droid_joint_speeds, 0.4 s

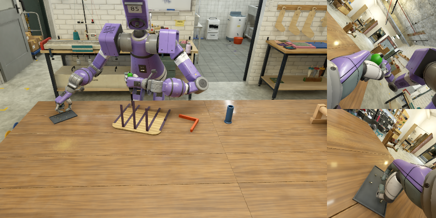R joints 2 36 18 123 13 -70 44, 382 -429 790, 7 -4 -100, 81 -58 8, 6, tips 18 32 107, 18 62 108, 7 44 74, -10 40 66. L joints 41 45 -47 133 119 -41 16, 218 -51 1011, -75 -66 -1, -66 75 -3, 0, tips 35 -64 103, 20 -38 67, 6 -37 67, -10 -34 61. Torso joints 414. Base. Camera 1486 408 1547, -85 -15 -50, -18 98 2

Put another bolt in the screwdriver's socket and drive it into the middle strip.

[0.06, -0.08, -0.05, -0.01, -0.18, -0.07, 0.10, 0.94, 0.000, 0.000, 0.000, 0.000, 0.000, 0.000, 0.000, 0.000, 0.000, 0.000, 0.000, 0.000, 0.00, 0.00, 0.00, 0.00, 0.00, 0.00, 0.00, 1.00, 0.000, 0.000, 0.000, 0.000, 0.000, 0.000, 0.000, 0.000, 0.000, 0.000, 0.000, 0.000, 0.000, 0.000, 0.000, 0.000]
